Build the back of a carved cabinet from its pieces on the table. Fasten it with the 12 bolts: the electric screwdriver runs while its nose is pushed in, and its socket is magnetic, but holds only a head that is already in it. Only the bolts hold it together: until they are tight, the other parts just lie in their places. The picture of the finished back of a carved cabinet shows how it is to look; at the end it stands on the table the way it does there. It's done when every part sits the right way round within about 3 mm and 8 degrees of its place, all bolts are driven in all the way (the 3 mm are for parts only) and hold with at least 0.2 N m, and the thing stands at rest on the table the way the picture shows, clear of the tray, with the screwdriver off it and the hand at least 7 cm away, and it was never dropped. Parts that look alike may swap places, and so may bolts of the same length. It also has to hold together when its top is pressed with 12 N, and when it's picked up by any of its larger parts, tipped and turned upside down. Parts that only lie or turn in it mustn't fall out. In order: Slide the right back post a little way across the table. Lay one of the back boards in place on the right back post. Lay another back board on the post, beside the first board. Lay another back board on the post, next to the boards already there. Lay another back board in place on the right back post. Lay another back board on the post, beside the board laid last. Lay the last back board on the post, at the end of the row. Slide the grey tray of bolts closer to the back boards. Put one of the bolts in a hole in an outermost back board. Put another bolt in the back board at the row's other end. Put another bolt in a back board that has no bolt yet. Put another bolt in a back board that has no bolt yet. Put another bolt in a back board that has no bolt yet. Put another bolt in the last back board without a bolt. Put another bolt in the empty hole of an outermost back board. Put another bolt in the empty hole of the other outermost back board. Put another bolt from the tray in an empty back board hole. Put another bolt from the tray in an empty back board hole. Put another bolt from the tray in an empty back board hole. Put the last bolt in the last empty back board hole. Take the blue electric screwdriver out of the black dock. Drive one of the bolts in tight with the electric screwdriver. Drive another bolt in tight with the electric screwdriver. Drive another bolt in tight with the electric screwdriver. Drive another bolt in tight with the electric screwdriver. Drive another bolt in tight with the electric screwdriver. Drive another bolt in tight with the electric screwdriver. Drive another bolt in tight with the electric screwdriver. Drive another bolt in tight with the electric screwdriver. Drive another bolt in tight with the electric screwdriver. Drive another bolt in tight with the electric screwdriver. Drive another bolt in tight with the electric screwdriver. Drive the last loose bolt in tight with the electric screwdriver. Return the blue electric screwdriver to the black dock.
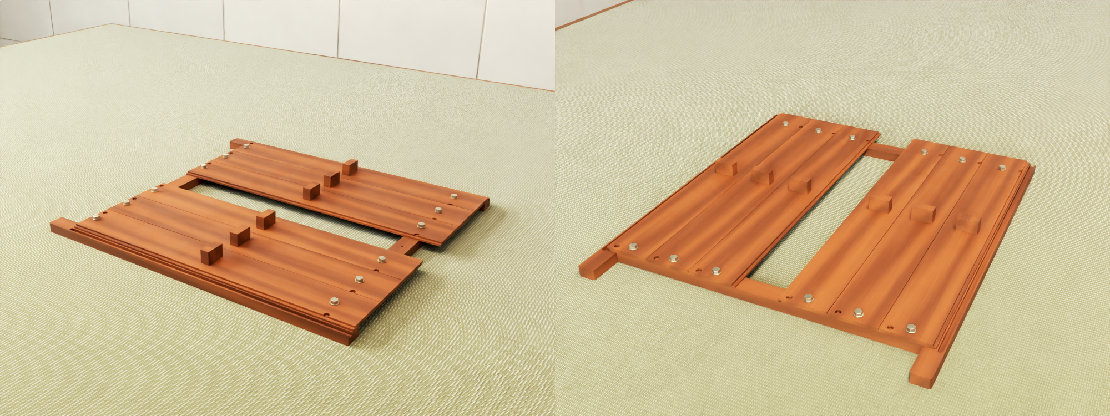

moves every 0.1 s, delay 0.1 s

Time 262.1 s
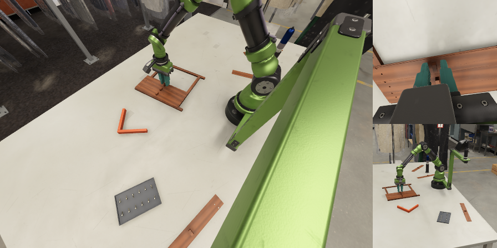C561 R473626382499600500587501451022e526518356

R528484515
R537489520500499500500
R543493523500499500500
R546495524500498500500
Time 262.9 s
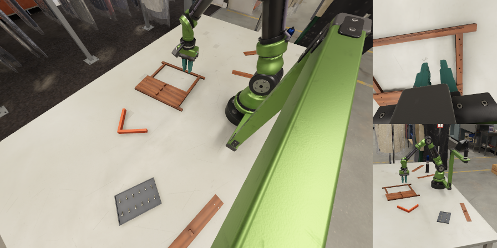C561 R506618400499600500589501454022e546508358

R547499521500499499500
R548499519500499499500
R549499517500499500500
R550500515500499500500
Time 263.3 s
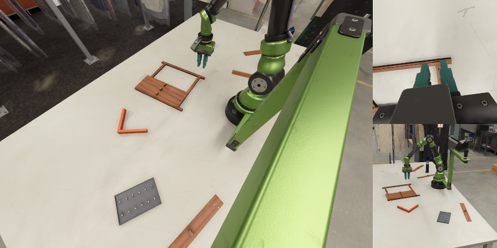C561 R526617408499600500590501456022e554506360

R551500513500499499500
R551501510500499499500
R551501508500499500500
R551501504500499500500
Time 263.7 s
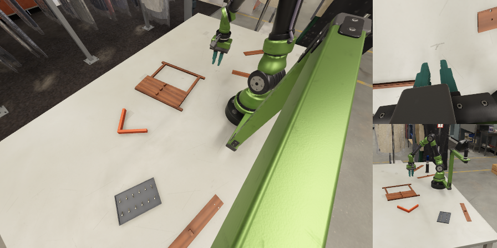C561 R548618414499600500590501457022e560505360

R552501502500499499500
R552502498500499499500
R551503495
R550503492500499499500
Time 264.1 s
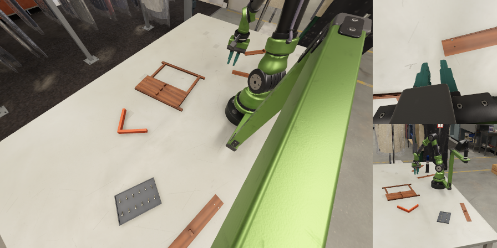C561 R570618414499600500591501458022e567504360

R550502489
R549502485500498500500
R547503482
R542503481499499499500
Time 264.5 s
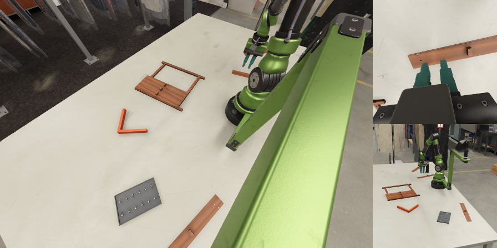C561 R591619409498600500592501460022e572504360

R536503483
R525502487500499499500e502501503
R515502492
R506501496
